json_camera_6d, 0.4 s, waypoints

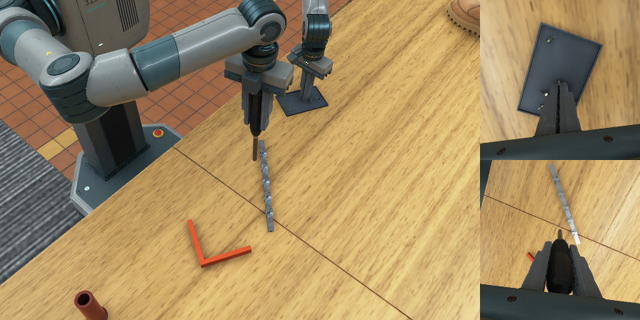R 36 -87 962, 0 61 80, 90 35 -26, 28. L 213 -214 1435, -1 61 79, -73 -55 41, 2. Base. Camera 1020, 0 -61 -79
{"right": {"position": [0.036, -0.087, 0.962], "rotation": [0.437, -0.714, 0.546, 0.899, 0.349, -0.263], "gripper": 0.028}, "left": {"position": [0.213, -0.214, 1.435], "rotation": [-0.683, 0.574, -0.451, -0.730, -0.548, 0.408], "gripper": 0.002}, "base": [0.000, 0.000, 0.000]}

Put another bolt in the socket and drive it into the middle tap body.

{"right": {"position": [0.033, -0.129, 0.994], "rotation": [0.437, -0.712, 0.549, 0.899, 0.348, -0.265], "gripper": 0.019}, "left": {"position": [0.208, -0.226, 1.407], "rotation": [-0.684, 0.574, -0.451, -0.730, -0.549, 0.408], "gripper": 0.000}, "base": [0.000, 0.000, 0.000]}
